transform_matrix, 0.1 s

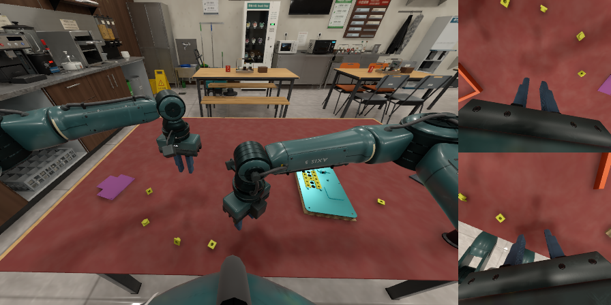R 333 -36 98, 1 -1 -100, 66 -75 1, 40. L 471 148 153, 0 -1 -100, 15 99 -1, 23. Base. Camera 116 2 496, 79 2 -61, 2 -100 0
right matrix: 0.752 0.659 0.005 0.333 0.659 -0.752 -0.007 -0.036 -0.001 0.009 -1.000 0.098; gripper: 0.040
left matrix: -0.988 0.153 -0.001 0.471 0.153 0.988 -0.011 0.148 -0.001 -0.011 -1.000 0.153; gripper: 0.023
base: 0.000 0.000 0.000

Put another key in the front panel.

right matrix: 0.623 0.782 0.005 0.319 0.782 -0.623 0.003 0.007 0.005 0.002 -1.000 0.089
left matrix: -0.988 0.152 -0.004 0.451 0.152 0.988 -0.008 0.182 0.003 -0.009 -1.000 0.147
